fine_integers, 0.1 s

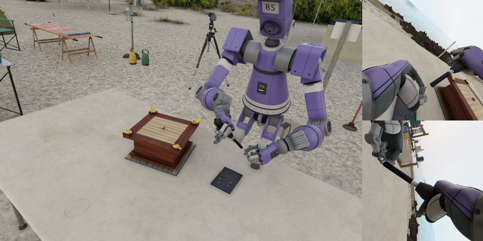R 610 44 235, 77 -5 -64, 35 87 35, 0, tips 12 50 118, 20 32 117, 6 41 73, -10 38 71. L 495 126 167, 8 -93 -37, -97 -16 20, 0, tips 18 -39 106, 19 -52 108, 7 -44 68, -10 -41 61. Base. Camera 1339 376 763, -71 -50 -49, -61 79 7
60950,4352,23482,6010,21959,2186,0,1173,5001,11799,2018,3212,11708,593,4105,7320,-981,3809,7074,49478,12630,16718,16660,-12237,9237,0,1792,-3933,10625,1905,-5192,10796,660,-4419,6818,-1014,-4112,6080,0,0,0

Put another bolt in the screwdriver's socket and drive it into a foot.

60912,4356,23550,6024,22003,2183,0,2854,6974,10630,2209,2224,11034,596,4211,7048,-983,3918,6487,49473,12548,16703,16851,-12291,9422,0,1839,-4108,10579,1900,-4922,10606,654,-4422,6813,-1016,-4114,6071,5,-15,0
